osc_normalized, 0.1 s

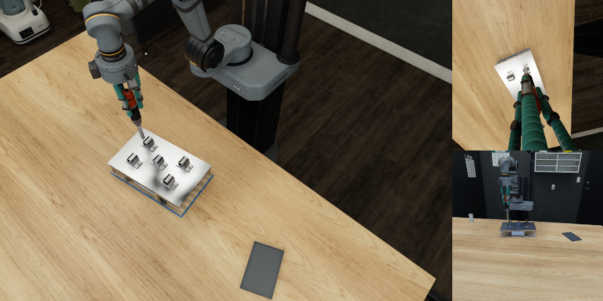R 521 0 263, 0 2 -100, -87 -50 -1, 32. Base. Camera 866 693 1080, -42 -38 -83, -67 74 0

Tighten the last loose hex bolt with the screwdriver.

[0.003, -0.002, -0.021, 0.000, 0.000, 0.000, 1.00, 0.000, 0.000, 0.000]
